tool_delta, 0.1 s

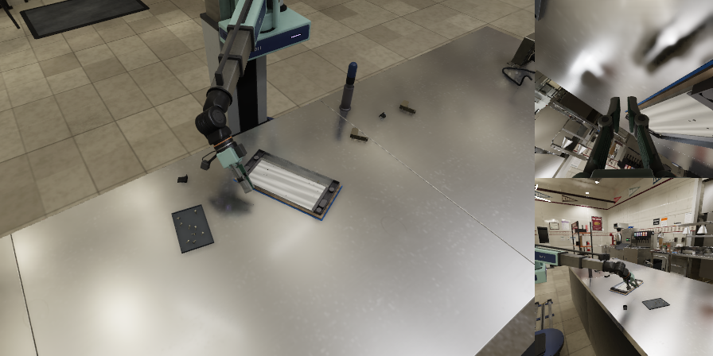R -66 829 708, 47 71 -53, 21 49 85, 11. Base. Camera 1647, -1 74 67, 100 1 0

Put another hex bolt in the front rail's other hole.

R554474480520492539500
